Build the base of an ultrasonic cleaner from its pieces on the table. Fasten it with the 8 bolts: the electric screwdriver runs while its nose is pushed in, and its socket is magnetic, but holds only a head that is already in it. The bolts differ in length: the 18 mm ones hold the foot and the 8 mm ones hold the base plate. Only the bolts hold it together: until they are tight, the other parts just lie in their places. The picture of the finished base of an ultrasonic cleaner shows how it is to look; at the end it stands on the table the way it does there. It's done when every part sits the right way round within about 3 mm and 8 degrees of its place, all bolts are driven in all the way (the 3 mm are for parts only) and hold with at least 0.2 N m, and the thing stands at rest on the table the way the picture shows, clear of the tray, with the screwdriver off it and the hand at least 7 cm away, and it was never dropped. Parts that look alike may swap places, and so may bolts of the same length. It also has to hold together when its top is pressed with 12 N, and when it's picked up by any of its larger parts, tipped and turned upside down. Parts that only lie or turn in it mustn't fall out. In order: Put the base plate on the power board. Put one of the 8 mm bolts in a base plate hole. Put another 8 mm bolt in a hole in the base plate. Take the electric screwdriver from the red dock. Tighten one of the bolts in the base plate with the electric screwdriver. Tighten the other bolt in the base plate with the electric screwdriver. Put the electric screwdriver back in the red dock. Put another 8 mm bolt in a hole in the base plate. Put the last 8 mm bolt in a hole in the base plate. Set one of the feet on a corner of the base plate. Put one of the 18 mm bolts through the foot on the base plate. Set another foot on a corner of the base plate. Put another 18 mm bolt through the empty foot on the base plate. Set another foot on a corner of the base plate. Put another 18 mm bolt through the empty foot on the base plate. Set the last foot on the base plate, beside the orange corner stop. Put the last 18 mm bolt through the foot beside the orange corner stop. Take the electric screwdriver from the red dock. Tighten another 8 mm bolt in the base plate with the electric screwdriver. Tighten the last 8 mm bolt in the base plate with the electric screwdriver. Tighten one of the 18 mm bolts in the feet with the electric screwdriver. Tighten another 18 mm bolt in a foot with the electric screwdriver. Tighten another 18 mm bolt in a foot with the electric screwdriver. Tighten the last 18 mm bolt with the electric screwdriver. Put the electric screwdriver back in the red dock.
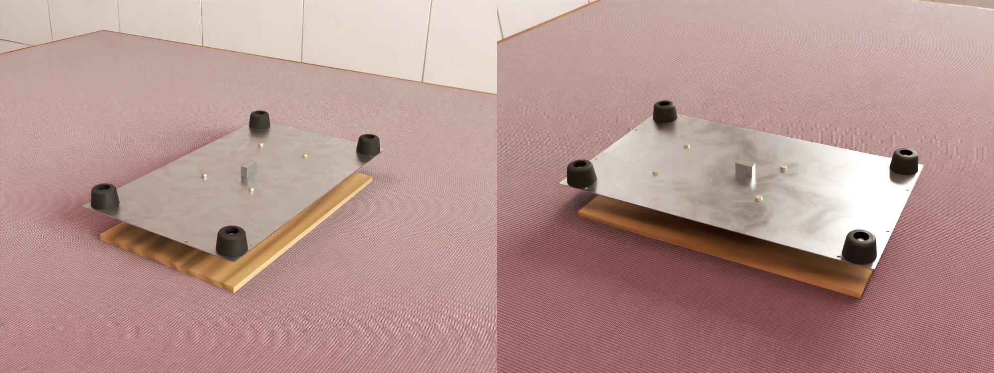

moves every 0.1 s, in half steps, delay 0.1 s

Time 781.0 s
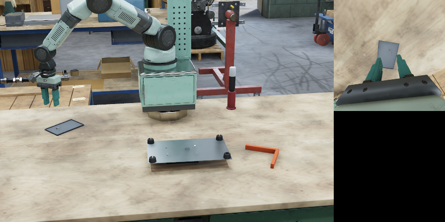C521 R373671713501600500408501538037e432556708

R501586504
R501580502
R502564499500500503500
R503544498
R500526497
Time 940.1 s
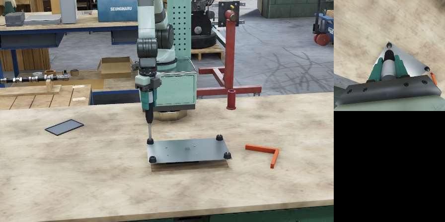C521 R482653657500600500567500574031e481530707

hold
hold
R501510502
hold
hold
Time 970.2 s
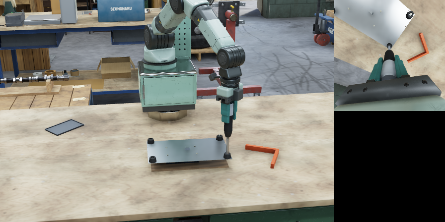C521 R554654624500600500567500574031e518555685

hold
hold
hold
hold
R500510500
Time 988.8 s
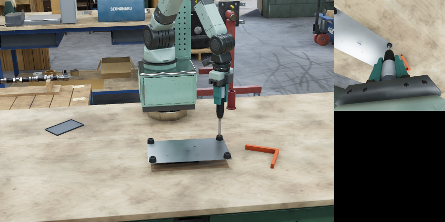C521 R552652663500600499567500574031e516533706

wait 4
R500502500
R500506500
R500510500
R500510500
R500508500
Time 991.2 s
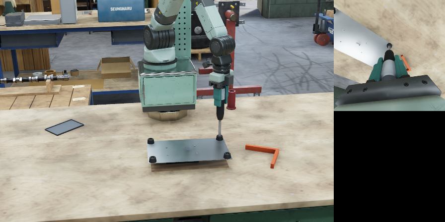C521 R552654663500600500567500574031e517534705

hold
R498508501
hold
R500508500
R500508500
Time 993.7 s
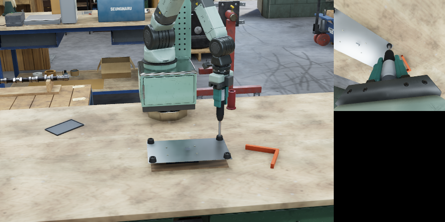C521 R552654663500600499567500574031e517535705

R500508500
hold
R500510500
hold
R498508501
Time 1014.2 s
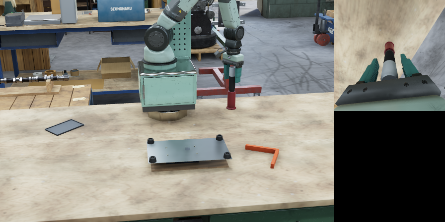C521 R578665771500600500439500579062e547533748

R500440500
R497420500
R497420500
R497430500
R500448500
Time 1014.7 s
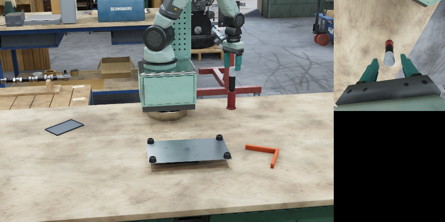C521 R578649771501600500439500579062e534526745

R503464500
R503482500
hold
hold
hold
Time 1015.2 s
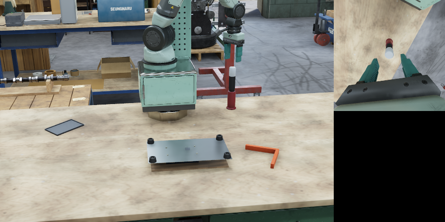C521 R578640771501600500439500579062e527522746

hold
hold
hold
hold
hold
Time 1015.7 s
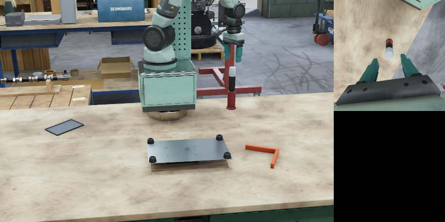C521 R578640771500600500439500579062e527522746

hold
hold
hold
hold
hold
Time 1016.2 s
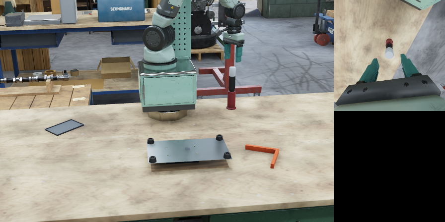C521 R578640771500600500439500579062e527522746

done
